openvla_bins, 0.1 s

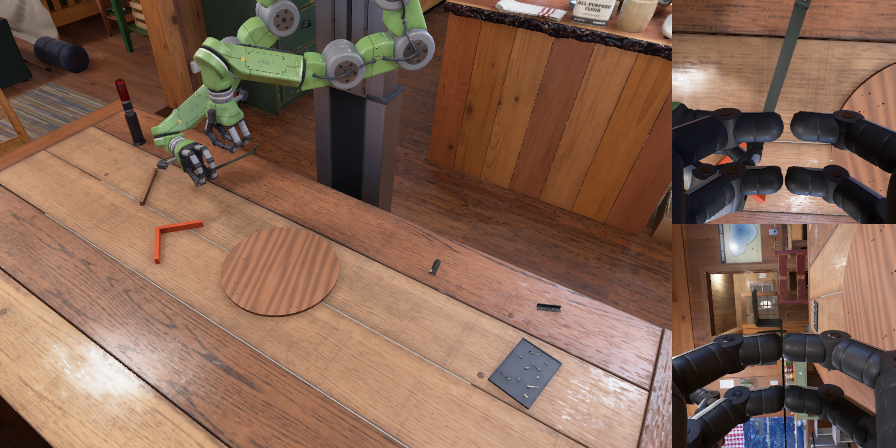R -343 -135 1301, 65 52 -55, 0 73 69, 0, tips 18 -7 129, 18 6 130, -18 6 130, -18 -7 130. L -285 -205 1296, -1 72 69, 83 39 -39, 3, tips 18 11 127, 18 -8 125, -18 -8 125, -18 9 125. Base. Camera 1710, 0 -74 -68

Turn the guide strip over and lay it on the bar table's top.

128 128 128 128 128 128 0 128 128 128 128 128 128 128 128 128 128 128 128 127 133 123 128 109 111 35 128 131 130 128 123 130 128 123 130 128 132 130 128 128 128
